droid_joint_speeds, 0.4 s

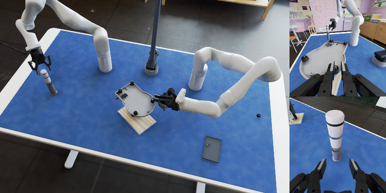R joints -64 44 27 101 -54 86 -21, 313 -647 147, 59 49 -64, 64 -77 0, 58. L joints -48 61 -64 110 -23 52 116, 399 122 234, -24 -92 -32, -97 26 0, 16. Camera 1166 220 1309, -57 -13 -81, -24 97 2

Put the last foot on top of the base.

[0.00, 0.00, 0.00, 0.00, 0.00, 0.00, 0.00, 0.32, -0.41, -0.42, 0.08, 0.05, 0.16, 0.38, -0.10, 0.55]
